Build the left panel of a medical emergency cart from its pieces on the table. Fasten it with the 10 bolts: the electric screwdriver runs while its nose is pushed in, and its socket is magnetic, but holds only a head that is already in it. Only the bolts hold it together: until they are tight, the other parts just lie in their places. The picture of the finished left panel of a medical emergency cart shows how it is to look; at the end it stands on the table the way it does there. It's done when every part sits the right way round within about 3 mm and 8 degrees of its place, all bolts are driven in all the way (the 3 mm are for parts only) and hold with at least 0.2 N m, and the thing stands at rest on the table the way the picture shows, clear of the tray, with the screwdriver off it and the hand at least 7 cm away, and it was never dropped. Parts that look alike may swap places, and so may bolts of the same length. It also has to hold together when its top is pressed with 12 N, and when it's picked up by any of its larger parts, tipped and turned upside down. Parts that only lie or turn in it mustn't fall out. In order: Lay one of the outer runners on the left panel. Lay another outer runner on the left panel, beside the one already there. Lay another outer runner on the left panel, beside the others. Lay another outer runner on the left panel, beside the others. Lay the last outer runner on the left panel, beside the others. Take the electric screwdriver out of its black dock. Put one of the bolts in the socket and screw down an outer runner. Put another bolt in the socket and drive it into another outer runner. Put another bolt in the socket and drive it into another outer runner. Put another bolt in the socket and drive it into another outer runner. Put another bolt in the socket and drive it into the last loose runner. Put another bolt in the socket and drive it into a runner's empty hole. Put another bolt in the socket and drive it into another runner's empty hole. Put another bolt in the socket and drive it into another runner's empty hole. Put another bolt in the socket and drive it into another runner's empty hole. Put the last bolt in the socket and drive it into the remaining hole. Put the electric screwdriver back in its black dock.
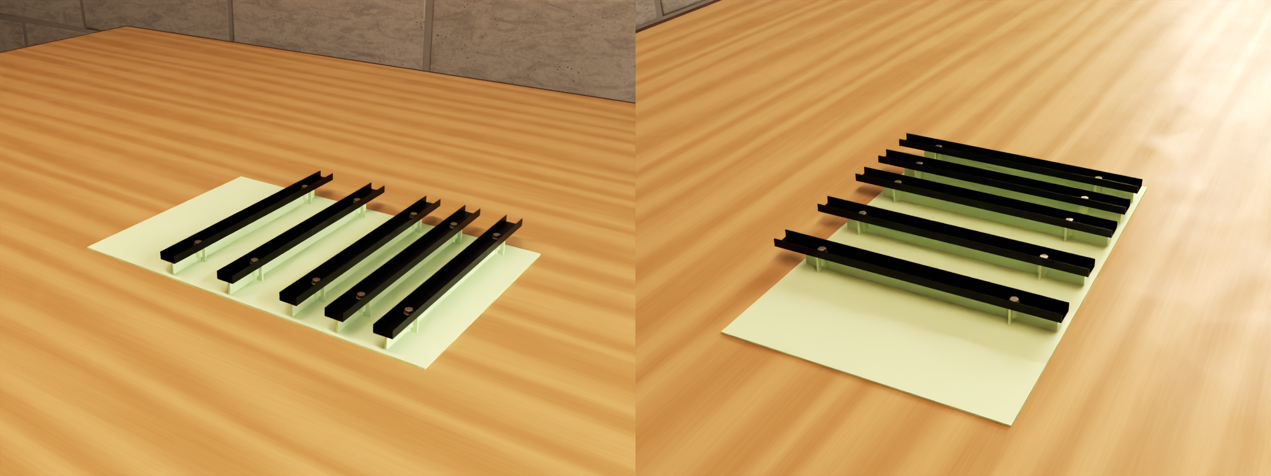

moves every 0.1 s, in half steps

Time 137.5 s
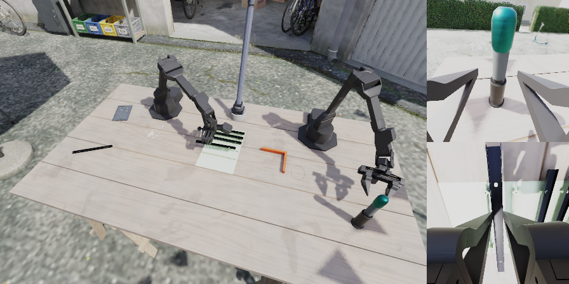C547 R491719451505600498528501596014 L647699358456527414411499546055

R553510554499510496500
R532512531
R517510513
R508504504
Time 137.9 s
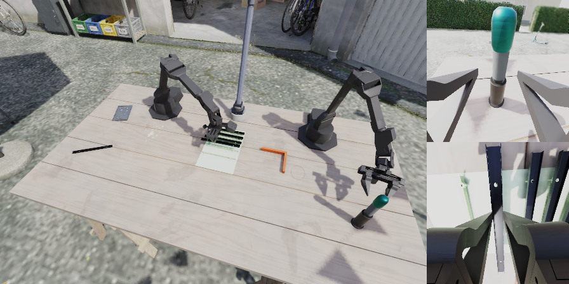C547 R496723456506600497530501595014 L647699358456527414411499546055

hold
hold
hold
hold
hold
hold
hold
hold
hold
hold
hold
hold
R504492501
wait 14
R504496501
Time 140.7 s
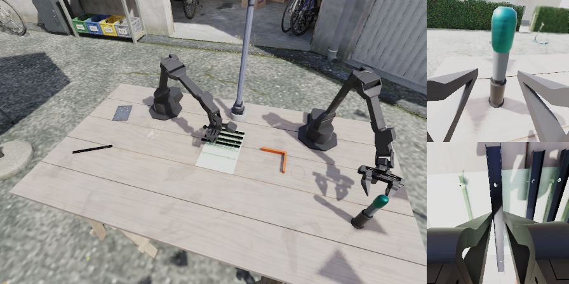C547 R496723456506600497531501595014 L647699358456527414411499546055

R502506499
R502516499
R502526499
R502526499
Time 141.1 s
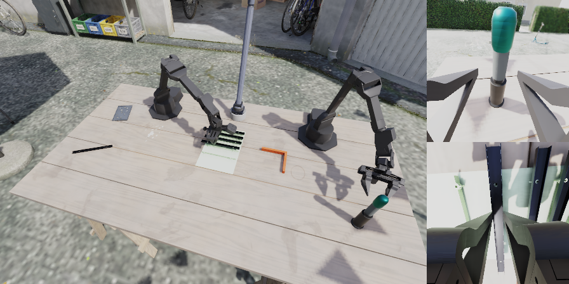C547 R496727456506600497531501595014 L647699358456527414411499546055

R502520499
R502510499499500498500
hold
hold
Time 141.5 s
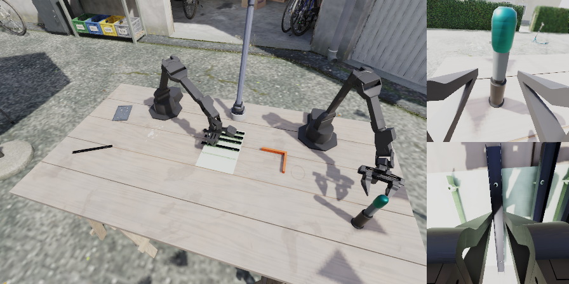C547 R496730457506600498531501595014 L647699357456527414411499546055

hold
R503492497
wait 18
R505490496
R506486492497500497500
R507482489
R507480489
R507482489
R503488490499500496500
R502492493
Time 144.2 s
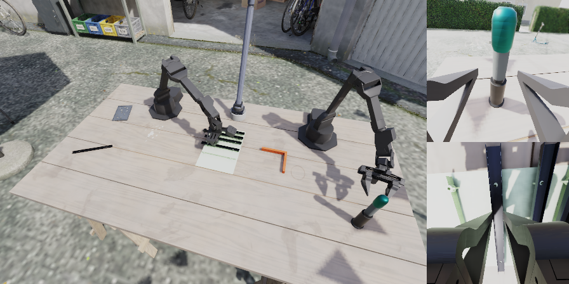C547 R496730457505600498531500595014 L647699357456527414411499546055

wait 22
R502490495
R506486494497500497500
R510484492
R509480490
R510482492
R507488495497502497500
R505490496
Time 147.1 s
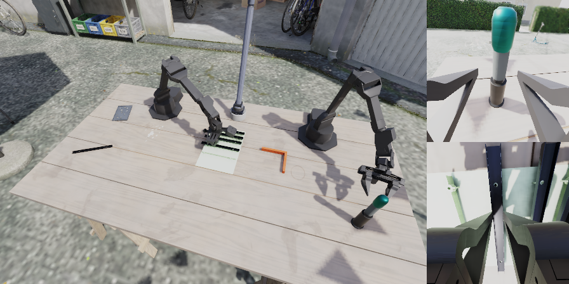C547 R496730456506600498531500595014 L647699357456527414411499546055

hold
hold
R504490499499500498500
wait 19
R503490497497500499514
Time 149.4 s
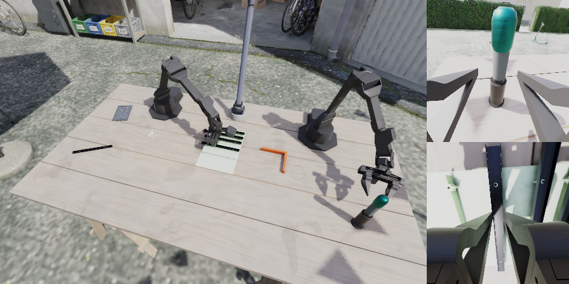C547 R496730456506600498531500595014 L647699357456527414411499546055

R503490497497500499510
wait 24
R505488496
R508478493496500495500
R509464489494500494500
R510456486
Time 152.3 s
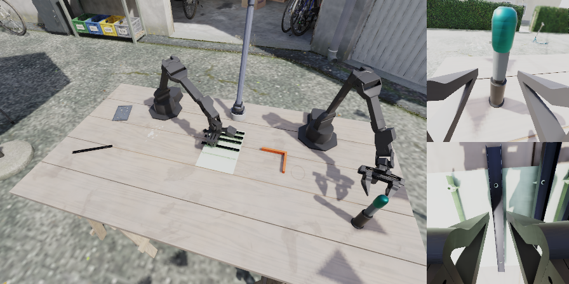C547 R496730456506600498531500595024 L647699357456527414411499546055

R510448486
R507436483491498493500
R500426477
R484420461490496491500
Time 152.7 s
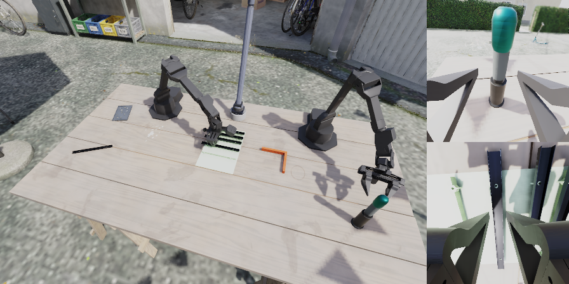C547 R496728456505600498530500595024 L647699357456527414411499546055

R468420443491496493503
R445438420492496494500
R425456405492494496500
R409470396492492496500
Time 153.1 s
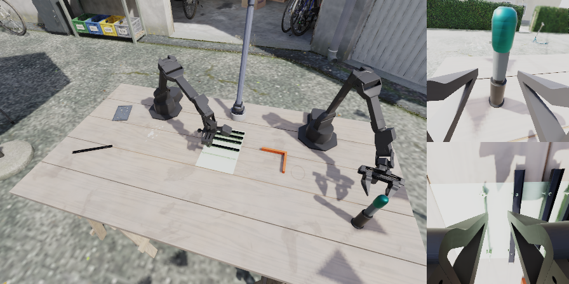C547 R488722448506600498526501596027 L647699357456527414411499546055

R397478394493492498500
R387486400494492500500
R381486406494492500500
R377484414492492501500
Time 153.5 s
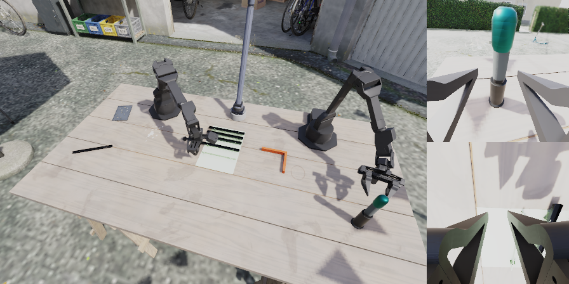C547 R470722434505600497521502598027 L647699357456527414411499546055

R372482417492492501500
R370480424492492501500
R368480431492492501500
R364480437494492500500
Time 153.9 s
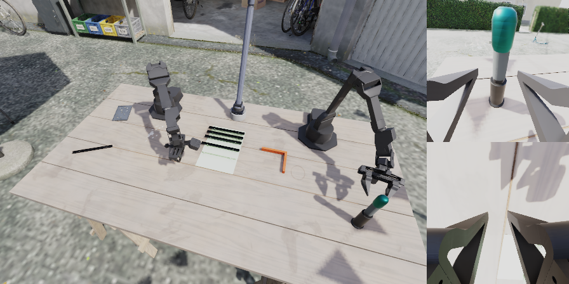C547 R449722423504600496515504599027 L647699357456527414411499546055

R361480442494492500500
R355482449494492500500
R353482456492492501500
R352482465492492503500
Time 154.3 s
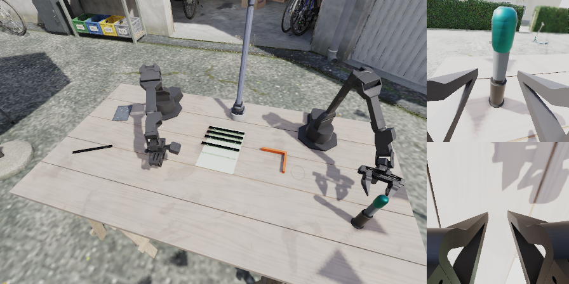C547 R426722417503600495510505599027 L647699357456527414411499546055

R355484472492492503500
R356484480492490503500
R354484487494490502500
R350482495495492504500
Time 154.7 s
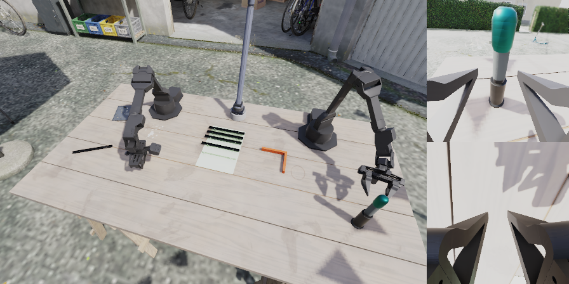C547 R404723415502600494503505600027 L647699357456527414411499546055

R350480501495492504500
R352480507493492505500
R353482515493492505500
R354484523493492505500
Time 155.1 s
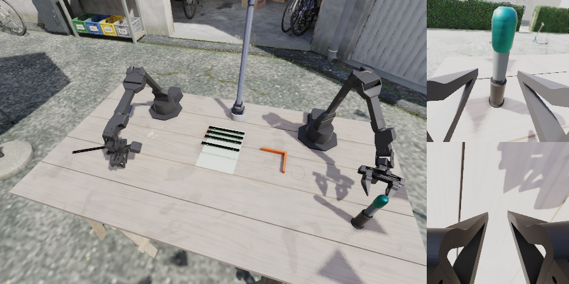C547 R381723418501600494498506600027 L647699357456527414411499546055

R354486530493492505500
R355484533493492505500
R356484537495492504500
R358480543496492506500
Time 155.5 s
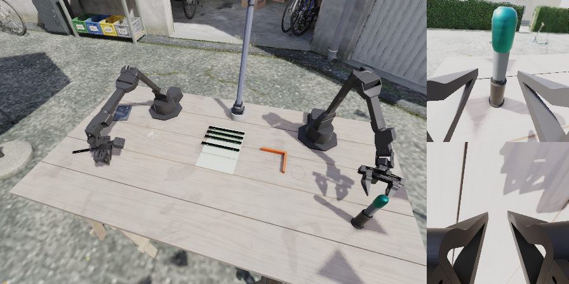C547 R358723424500600494492506600027 L647699357456527414411499546055

R361478550496492506500
R363480558496492506500
R365482562496492506500
R367484569496492506500
